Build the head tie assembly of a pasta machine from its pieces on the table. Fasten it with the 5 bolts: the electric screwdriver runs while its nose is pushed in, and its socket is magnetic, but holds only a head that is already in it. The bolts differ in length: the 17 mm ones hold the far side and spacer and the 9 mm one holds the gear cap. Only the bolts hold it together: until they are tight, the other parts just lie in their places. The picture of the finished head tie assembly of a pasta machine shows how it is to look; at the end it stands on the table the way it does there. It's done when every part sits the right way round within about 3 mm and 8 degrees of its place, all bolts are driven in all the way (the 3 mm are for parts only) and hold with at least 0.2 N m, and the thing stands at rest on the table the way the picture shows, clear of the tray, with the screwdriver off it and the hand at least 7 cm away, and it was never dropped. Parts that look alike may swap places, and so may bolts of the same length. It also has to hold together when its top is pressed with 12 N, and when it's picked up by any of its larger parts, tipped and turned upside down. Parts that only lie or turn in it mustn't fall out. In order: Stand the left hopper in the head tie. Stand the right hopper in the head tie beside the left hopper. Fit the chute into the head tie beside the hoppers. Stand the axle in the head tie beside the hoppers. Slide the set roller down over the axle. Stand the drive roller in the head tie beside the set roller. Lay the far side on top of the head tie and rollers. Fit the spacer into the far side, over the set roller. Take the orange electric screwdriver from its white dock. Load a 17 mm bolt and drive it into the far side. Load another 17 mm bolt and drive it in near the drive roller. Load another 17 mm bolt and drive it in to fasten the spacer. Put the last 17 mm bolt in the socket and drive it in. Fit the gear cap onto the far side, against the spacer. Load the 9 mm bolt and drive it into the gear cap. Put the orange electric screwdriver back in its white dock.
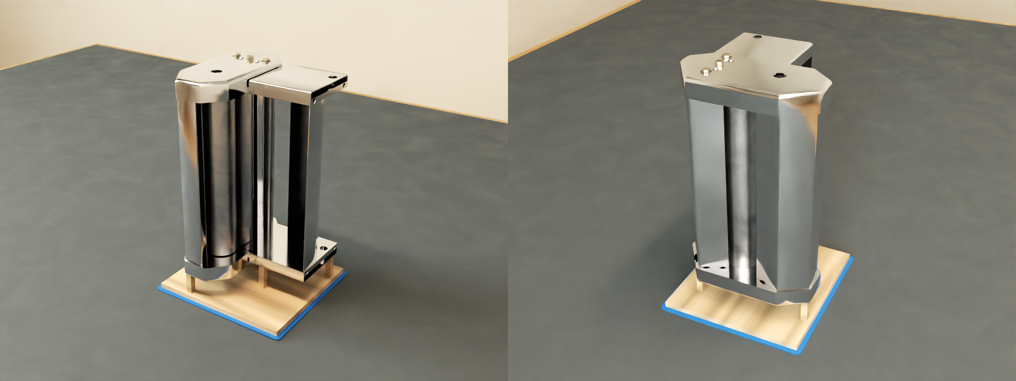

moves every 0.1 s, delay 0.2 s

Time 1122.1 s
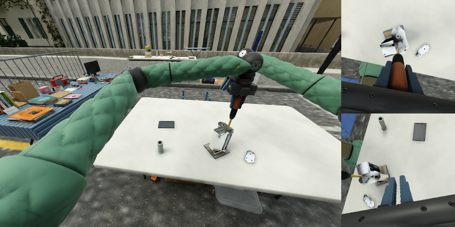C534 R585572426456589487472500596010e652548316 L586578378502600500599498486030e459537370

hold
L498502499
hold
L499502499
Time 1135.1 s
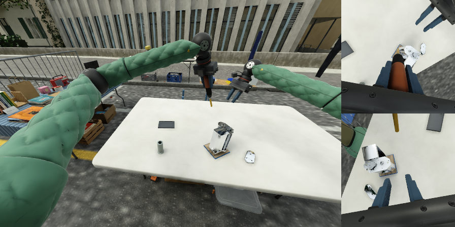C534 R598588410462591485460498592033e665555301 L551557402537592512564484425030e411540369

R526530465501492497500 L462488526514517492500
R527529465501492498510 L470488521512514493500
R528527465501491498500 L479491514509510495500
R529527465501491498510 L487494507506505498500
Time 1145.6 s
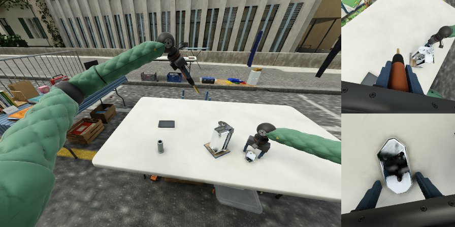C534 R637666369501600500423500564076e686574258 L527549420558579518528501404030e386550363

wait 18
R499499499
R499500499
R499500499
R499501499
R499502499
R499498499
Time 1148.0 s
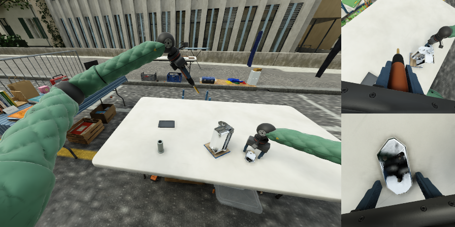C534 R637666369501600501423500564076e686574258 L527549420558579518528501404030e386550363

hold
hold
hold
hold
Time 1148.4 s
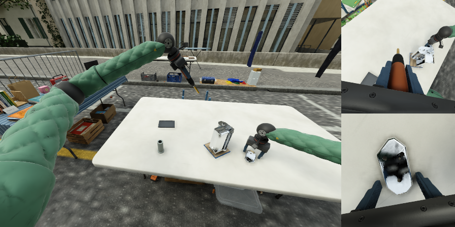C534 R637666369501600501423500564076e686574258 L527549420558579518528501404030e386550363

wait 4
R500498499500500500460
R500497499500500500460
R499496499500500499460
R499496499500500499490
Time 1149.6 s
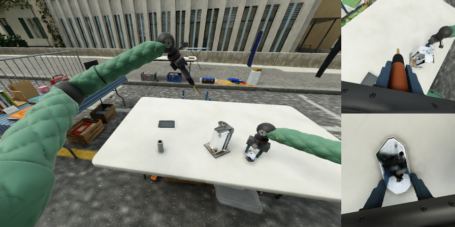C534 R637666369501600500423501564055e686574258 L527549420558579518528501404030e386550363

hold
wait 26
R499497499
R499487499
R499475500
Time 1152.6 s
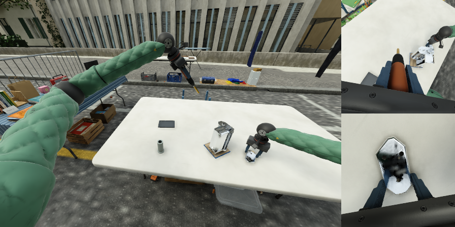C534 R637666369501600501423501564055e686574258 L527549420558579518528501404030e386550363

R499467501
R498464501
R497466500500498500500
R497467500500497500500
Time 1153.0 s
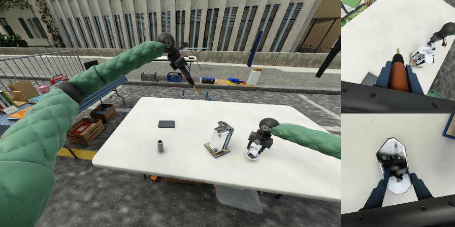C534 R637655370501600501423500564055e687571257 L527549420558579518528501404030e386550363

R494465499499496500500
R491465498499495500500
R487459499500493500500e498489509
R481452499500492500500
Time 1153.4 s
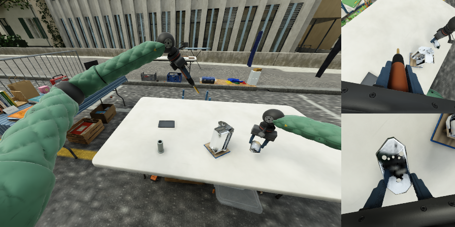C534 R635641370501600501420501560055e688568256 L527549420558579518528501404030e386550363

R476451500500491500500
R473454501500489500500
R469457500500489500500
R466459498500489500500e493490523
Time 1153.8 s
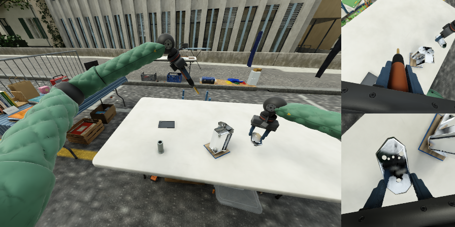C534 R627622370501600501413500549055e687563258 L527550420558579518528501404030e386550363

R464465498500488500500
R461468500500487500500
R456472501500487500500
R453476502500487501500
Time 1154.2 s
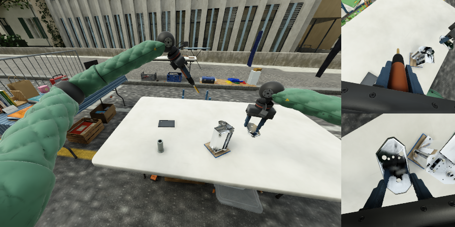C534 R612604370501600502405500532055e685557265 L527548420558579518528501404030e386550363

R452480502500487500500e482494538
R450483502500486500500
R449489500500486500500
R447494498500485500500
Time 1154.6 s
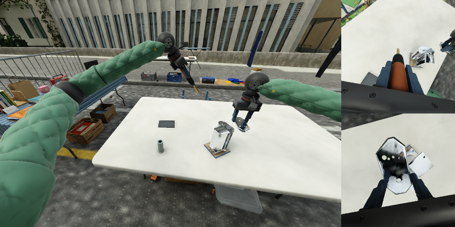C534 R592596372501600502401501512055e680555279 L527549420558579518528501404030e386550363

R449500498500485500500e476502537
R449507499500483501500 Le505504502
R454512501500483501500
R459515501501482500500
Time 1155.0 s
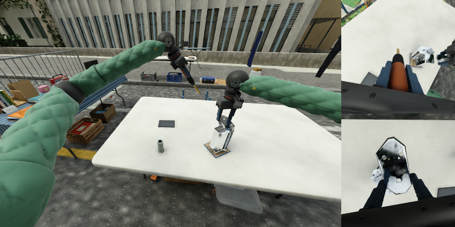C534 R570593372500600502401501489055e671551294 L527547420558579518528501404030e387548363

R470518500501485500500
R481514500500489500500
R491508499500494500500
hold
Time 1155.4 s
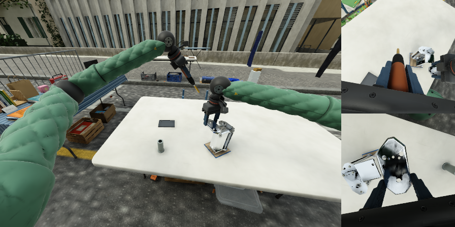C534 R554601373500600502406500465055e662555306 L527548420559579518528501404030e387548363

R500499499
hold
hold
hold
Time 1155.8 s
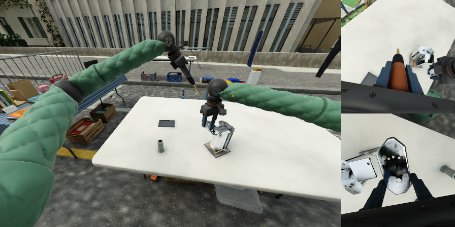C534 R553603373499600502408500462055e661556308 L527548420558579518528501404030e387548363

hold
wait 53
R507499503
R519499511
R532500518500499501500
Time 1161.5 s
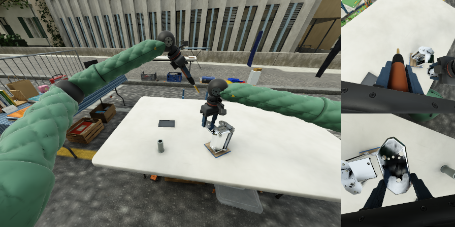C534 R553603373500600502408500462055e661556307 L527548420559579518528501404030e387548363

R541502522
R545503525
R544503526
R539504523501499499500
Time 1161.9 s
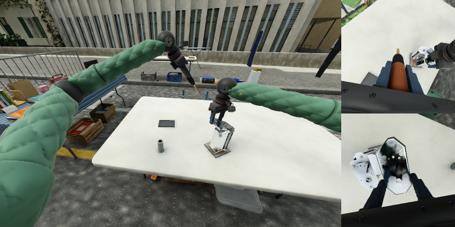C534 R568604382498600502408499461055e666558302 L527548420558579518528501404030e387548363

R531506518e503502496
R520508511
R508511505501500500500
R502513501
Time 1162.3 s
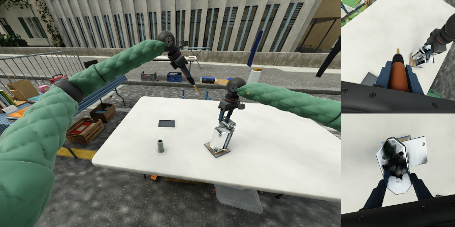C534 R585607391499600502408500460055e669558296 L527548420558579518528501404030e387548363

R500510500501500500500
R499507499
R499504499
R499501499
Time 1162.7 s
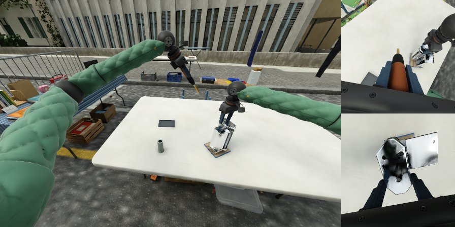C534 R586613392498600504408500460055e670560295 L527548420558579518528501404030e387548363

hold
hold
hold
hold
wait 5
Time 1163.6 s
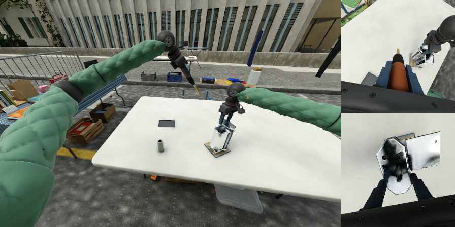C534 R586614392498600504408500460055e670561295 L527548420558579518528501404030e387548363

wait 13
R498499499
R498500499
hold
R499499499
R498499499
R498500498
hold
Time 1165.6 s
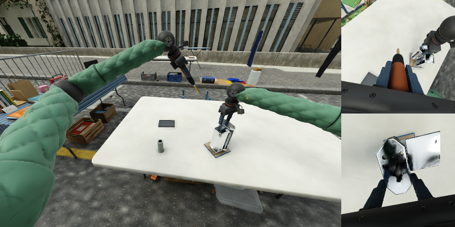C534 R586614392498600504408500460055e670562295 L527548420558579518528501404030e387548363

R499499498501501500500
R500497498
R500498499
R500499500
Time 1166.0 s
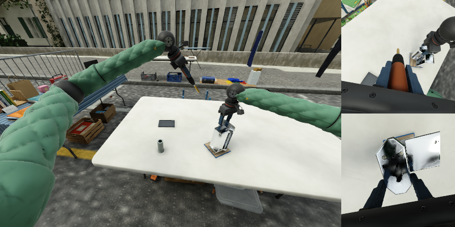C534 R586615392498600504408500461055e670562295 L527548420558579518528501404030e387548363

hold
R499500500
hold
R498499500
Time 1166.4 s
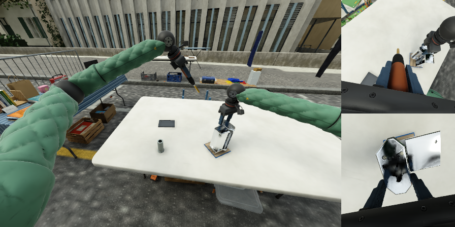C534 R586615392498600504408500461055e670562295 L527548420558579518528501404030e387548363

hold
R498499499
hold
R499499499
hold
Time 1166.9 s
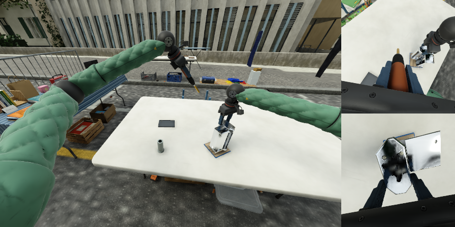C534 R586615392499600504408500461055e670562295 L527548420558579518528501404030e387548363

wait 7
Re492544505
hold
hold
hold
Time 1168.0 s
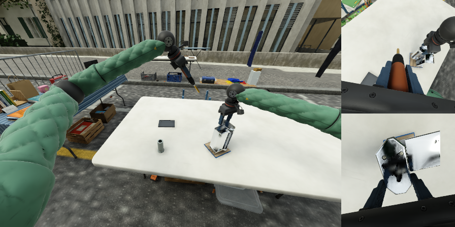C534 R586615392499600504408500461055e670568295 L527547420558579518528501404030e387548363

hold
hold
hold
hold
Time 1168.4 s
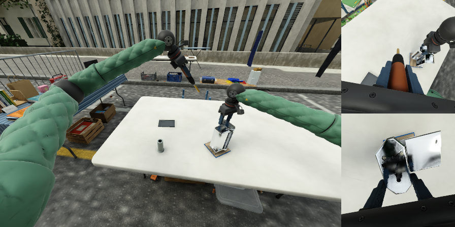C534 R586615392498600504408500461055e669572295 L527547420558579518528501404030e387548363

hold
hold
hold
hold
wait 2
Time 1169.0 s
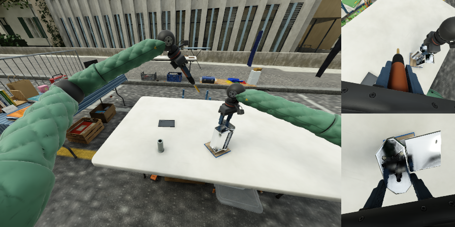C534 R586615392498600504408500461055e669572295 L527547420558579518528501404030e387548363

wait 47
R499498499500500500514
R499498499500500500508
hold
R499492499
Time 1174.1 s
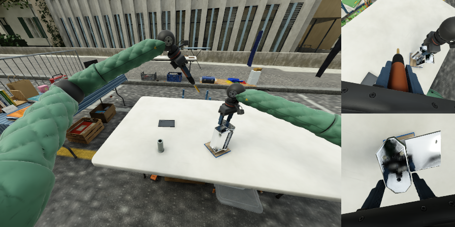C534 R586615392498600504408500461068e669572295 L527547420558579518528501404030e387548363

R499483499
R496480494
R493484487501500500492
R491490484
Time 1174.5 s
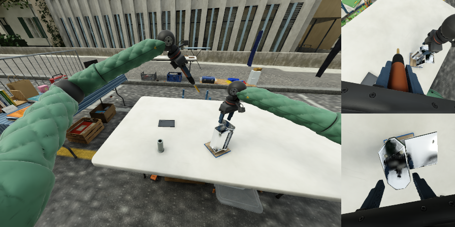C534 R586610392498600504408500461063e669570295 L527547420558579518528501404030e387548363

R491494484501501500476
R492497487
R493499489500500501474
R493500490
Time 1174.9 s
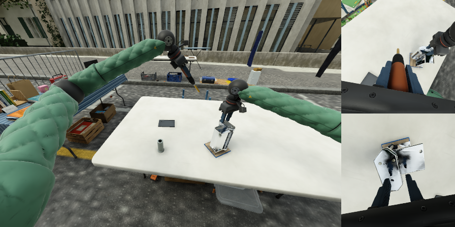C534 R582607386498600506408501462031e671569294 L527547420558579518528501404030e387548363

R493500490500500500491
R493502491
R494504492
R495508494
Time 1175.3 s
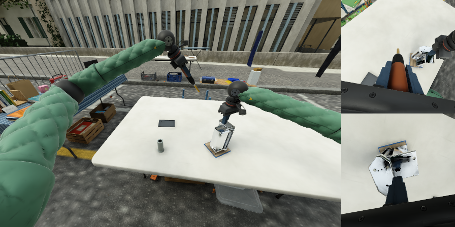C534 R580608382498600506408500462000e671570292 L527547420558579518528501404030e387548363

R497512496
R498510498
hold
hold
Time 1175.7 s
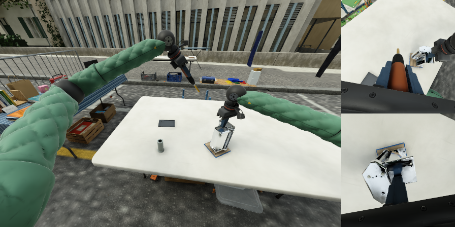C534 R579613380498600506408500462000e671572292 L527547420558579518528501404030e387548363

hold
R499498499
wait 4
R499499499
R499500499
R499500499
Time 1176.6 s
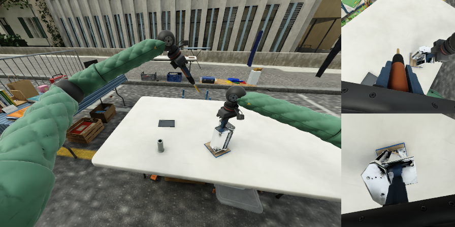C534 R579613380498600506408500462000e671572291 L527547420558579518528501404030e387548363

R499500499
R499501499
hold
hold
hold
R499500499
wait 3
Re495512504
hold
